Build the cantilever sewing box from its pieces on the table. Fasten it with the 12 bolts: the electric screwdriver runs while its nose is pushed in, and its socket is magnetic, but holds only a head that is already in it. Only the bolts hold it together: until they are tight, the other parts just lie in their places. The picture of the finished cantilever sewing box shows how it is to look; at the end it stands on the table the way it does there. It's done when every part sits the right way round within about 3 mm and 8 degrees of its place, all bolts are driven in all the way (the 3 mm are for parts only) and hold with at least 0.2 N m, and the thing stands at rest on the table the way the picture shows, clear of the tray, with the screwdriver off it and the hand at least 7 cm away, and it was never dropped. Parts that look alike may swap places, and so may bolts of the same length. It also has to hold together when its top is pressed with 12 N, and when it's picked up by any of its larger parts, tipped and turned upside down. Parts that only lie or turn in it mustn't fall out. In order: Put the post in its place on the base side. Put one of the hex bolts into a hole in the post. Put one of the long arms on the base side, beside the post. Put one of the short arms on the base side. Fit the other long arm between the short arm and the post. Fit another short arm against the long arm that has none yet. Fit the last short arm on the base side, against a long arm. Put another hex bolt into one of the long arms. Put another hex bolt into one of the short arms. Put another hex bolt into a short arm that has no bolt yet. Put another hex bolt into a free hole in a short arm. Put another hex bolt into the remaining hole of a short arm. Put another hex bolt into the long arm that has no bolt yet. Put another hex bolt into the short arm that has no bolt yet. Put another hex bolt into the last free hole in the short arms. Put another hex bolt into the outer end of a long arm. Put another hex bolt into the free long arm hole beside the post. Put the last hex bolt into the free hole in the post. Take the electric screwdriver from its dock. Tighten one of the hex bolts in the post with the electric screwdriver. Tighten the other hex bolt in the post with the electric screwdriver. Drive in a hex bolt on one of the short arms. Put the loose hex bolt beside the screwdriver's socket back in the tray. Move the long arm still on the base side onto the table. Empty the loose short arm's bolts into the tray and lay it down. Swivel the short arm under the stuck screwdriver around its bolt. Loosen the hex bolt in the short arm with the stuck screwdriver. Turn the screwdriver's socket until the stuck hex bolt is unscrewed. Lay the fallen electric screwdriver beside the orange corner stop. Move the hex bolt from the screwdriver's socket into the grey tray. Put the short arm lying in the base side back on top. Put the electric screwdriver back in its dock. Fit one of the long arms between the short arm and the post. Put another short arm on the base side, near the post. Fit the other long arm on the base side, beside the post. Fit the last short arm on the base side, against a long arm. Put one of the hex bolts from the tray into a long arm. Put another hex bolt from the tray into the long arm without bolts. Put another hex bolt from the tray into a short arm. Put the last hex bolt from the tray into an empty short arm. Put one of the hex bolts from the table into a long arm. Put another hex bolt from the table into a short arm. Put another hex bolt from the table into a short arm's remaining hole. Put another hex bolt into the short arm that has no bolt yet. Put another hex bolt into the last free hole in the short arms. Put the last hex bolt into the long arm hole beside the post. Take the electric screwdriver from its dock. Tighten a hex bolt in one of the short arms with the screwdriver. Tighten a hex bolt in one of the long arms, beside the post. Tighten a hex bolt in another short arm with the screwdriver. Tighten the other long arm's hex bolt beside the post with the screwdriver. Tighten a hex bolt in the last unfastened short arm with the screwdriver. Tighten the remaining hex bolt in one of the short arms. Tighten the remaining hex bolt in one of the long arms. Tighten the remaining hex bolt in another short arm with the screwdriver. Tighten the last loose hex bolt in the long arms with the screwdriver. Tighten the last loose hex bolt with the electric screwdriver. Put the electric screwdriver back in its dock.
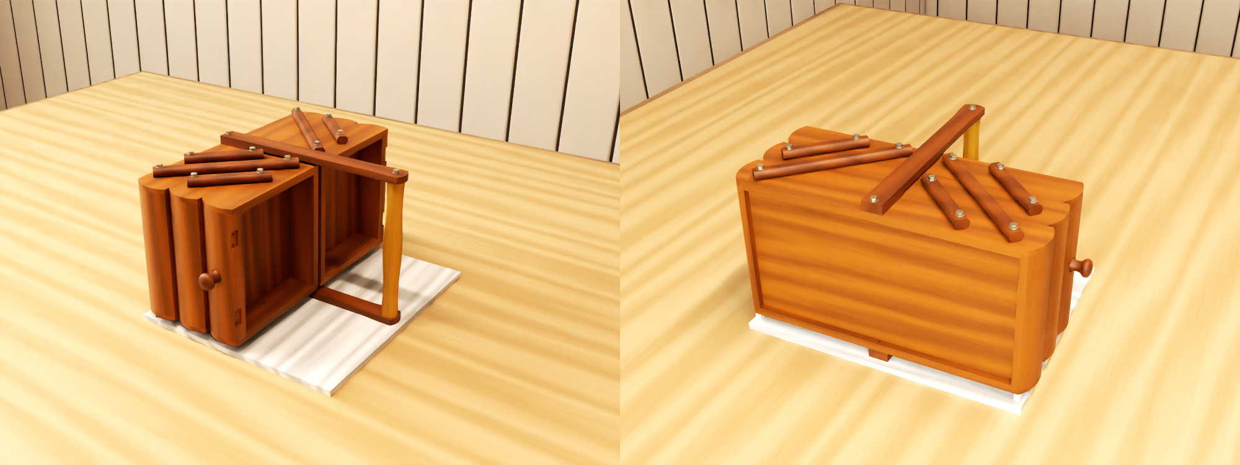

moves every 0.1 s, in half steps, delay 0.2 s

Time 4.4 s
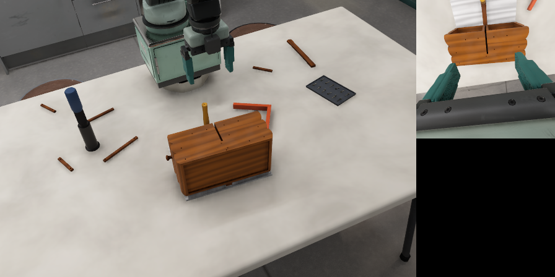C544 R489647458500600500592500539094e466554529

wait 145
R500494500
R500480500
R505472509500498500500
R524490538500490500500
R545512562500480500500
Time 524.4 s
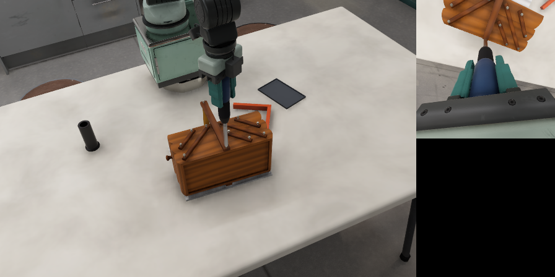C544 R497649436500600499566500575034e466569508

R500502500500538500500
R500502500500540500500
R500502500499540501500
R500502500499538501500
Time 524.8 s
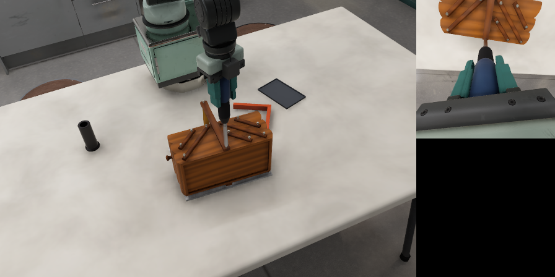C544 R497649436500600499584500554034e467569509

R500502500500532500500
hold
R500502500500506500500
hold
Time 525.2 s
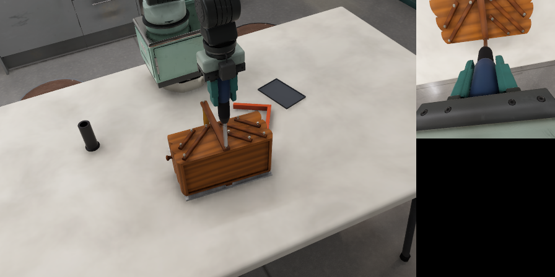C544 R497649436500600499595501532034e469568509

hold
Re513502502
hold
hold
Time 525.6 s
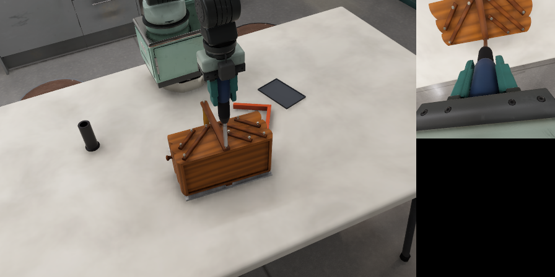C544 R497649436500600499595501531034e470568510

hold
R501500499
R503494497
R503490494
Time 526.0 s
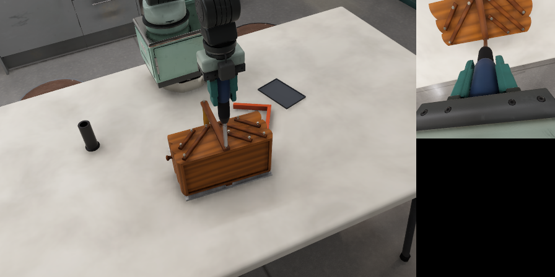C544 R497649436500600499595501531034e470568510

R503490489
R503496486501500499500
R503498492
hold
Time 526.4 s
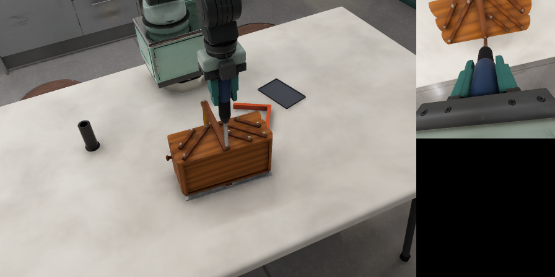C544 R498648434500600499595500531034e471570508

hold
hold
hold
hold
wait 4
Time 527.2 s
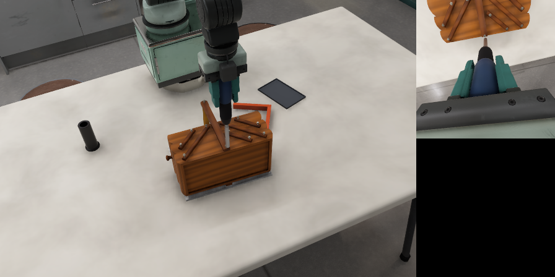C544 R498648433500600500595500531034e471570508

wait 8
R498498504
R496498507
R494498508
R497500508
R498500507
hold
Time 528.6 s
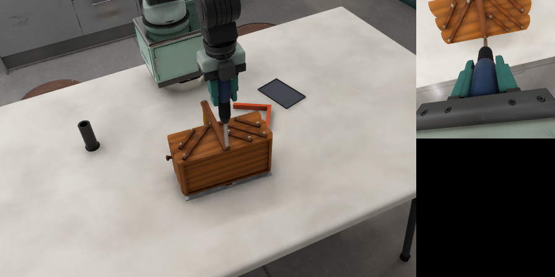C544 R497648435500600500595500531034e470569509

hold
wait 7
R500500500
R500502500
R500502500
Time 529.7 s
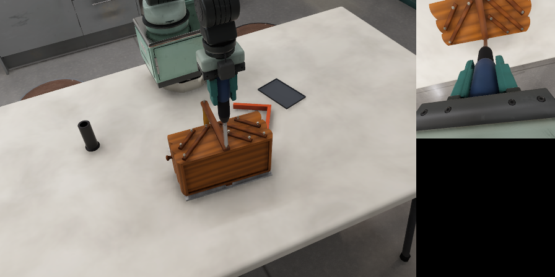C544 R497649435500600500595500531034e470568510

R500502500
hold
hold
R500502500500492500500
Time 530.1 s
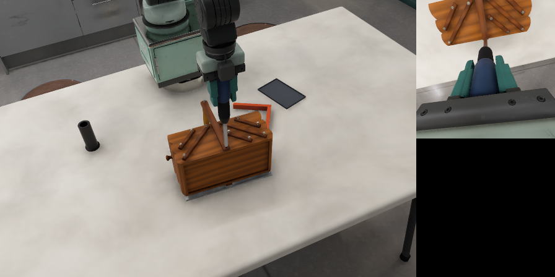C544 R497649435500600500595500531034e470569510

R500502500500476500500
R500502500500466500500
R500502500500462500500
R500502500500462500500
